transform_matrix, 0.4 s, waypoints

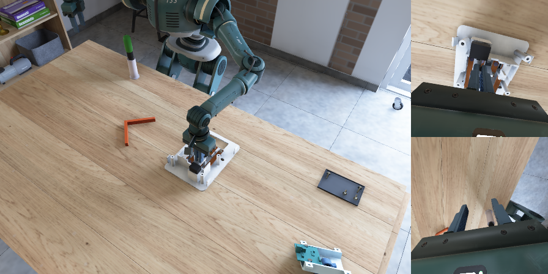R 330 -310 266, -1 0 -100, -90 -43 0, 52. L 509 471 78, 1 1 -100, -1 -100 -1, 4. Base. Camera 1103 913 1027, -55 -38 -75, -57 82 0
right matrix: 0.429 -0.903 -0.006 0.330 -0.903 -0.429 0.004 -0.310 -0.006 0.003 -1.000 0.266; gripper: 0.052
left matrix: 1.000 -0.014 0.009 0.509 -0.014 -1.000 0.005 0.471 0.009 -0.005 -1.000 0.078; gripper: 0.004
base: 0.000 0.000 0.000

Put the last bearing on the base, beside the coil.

right matrix: 0.428 -0.904 -0.004 0.329 -0.904 -0.428 0.005 -0.310 -0.006 0.002 -1.000 0.265
left matrix: 1.000 -0.014 0.009 0.508 -0.014 -1.000 0.005 0.472 0.009 -0.006 -1.000 0.074; gripper: 0.000
